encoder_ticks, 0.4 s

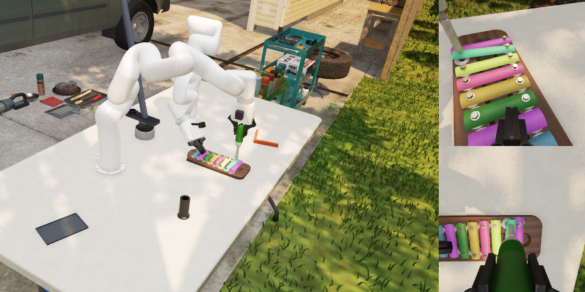R joints 14 23 31 98 -11 60 -44, 494 47 186, 1 6 -100, 100 3 1, 35. L joints 40 11 24 152 -122 48 159, 331 -3 49, 78 -26 -56, -31 -95 1, 0. Camera 1058 -1475 1010, -35 80 -49, 88 46 12
2207,2309,2399,3164,1923,2729,1544,35,2505,2173,2320,3774,663,2591,3853,0

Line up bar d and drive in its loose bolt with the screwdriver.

2208,2307,2400,3156,1924,2739,1544,26,2504,2179,2318,3775,661,2590,3854,1
